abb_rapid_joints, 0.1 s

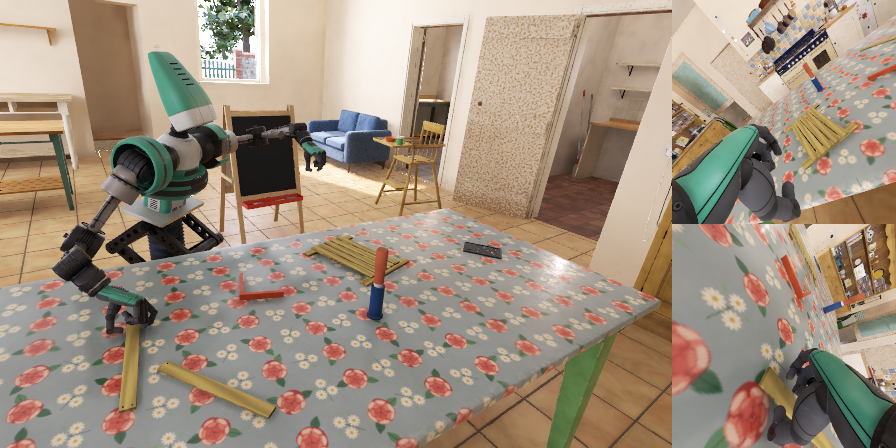R joints -10 36 58 96 75 -83 -86, 344 -613 766, 25 -28 -93, 76 65 0, 25, tips 16 19 107, 16 74 107, 7 43 74, -10 40 66, -21 39 59. L joints 98 78 -69 114 95 -53 2, 549 239 1008, 22 -16 -96, -79 55 -27, 25, tips 16 -19 106, 17 -74 107, 6 -43 74, -10 -40 66, -21 -39 60. Torso joints 168. Base. Camera 1012 -1254 1424, -22 90 -38, 96 26 6
T_ROB_R: MoveAbsJ [-10.3,35.5,58.4,96.3,74.8,-82.9,-85.7], vmax, fine, tool0;
T_ROB_R: g_MoveTo 24.6;
T_ROB_R: Set_thumb [16.2,19.0,106.6];
T_ROB_R: Set_index [16.4,74.0,107.4];
T_ROB_R: Set_middle [6.5,43.2,73.9];
T_ROB_R: Set_ring [-10.4,40.2,66.0];
T_ROB_R: Set_little [-21.0,38.6,59.2];
T_ROB_L: MoveAbsJ [98.0,78.4,-69.3,114.0,94.7,-52.6,1.6], vmax, fine, tool0;
T_ROB_L: g_MoveTo 24.8;
T_ROB_L: Set_thumb [16.2,-19.0,106.3];
T_ROB_L: Set_index [16.6,-74.3,107.5];
T_ROB_L: Set_middle [6.2,-43.3,74.2];
T_ROB_L: Set_ring [-9.7,-40.1,65.8];
T_ROB_L: Set_little [-21.0,-38.9,59.8];
Set_torso [167.7];
Set_base [0.0,0.0,0.0];

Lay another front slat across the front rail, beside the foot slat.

T_ROB_R: MoveAbsJ [-10.1,37.5,59.2,96.4,75.5,-84.8,-83.7], vmax, fine, tool0;
T_ROB_R: g_MoveTo 25.3;
T_ROB_R: Set_thumb [16.1,18.9,106.6];
T_ROB_R: Set_index [17.0,74.1,107.4];
T_ROB_R: Set_middle [6.5,43.4,73.4];
T_ROB_R: Set_ring [-10.4,40.3,65.5];
T_ROB_R: Set_little [-20.9,38.8,58.5];
T_ROB_L: g_MoveTo 24.5;
T_ROB_L: Set_thumb [15.8,-19.4,106.3];
T_ROB_L: Set_index [16.6,-74.4,107.4];
T_ROB_L: Set_middle [6.2,-43.3,74.3];
T_ROB_L: Set_little [-20.8,-39.2,59.0];
Set_base [-0.1,-0.2,0.0];
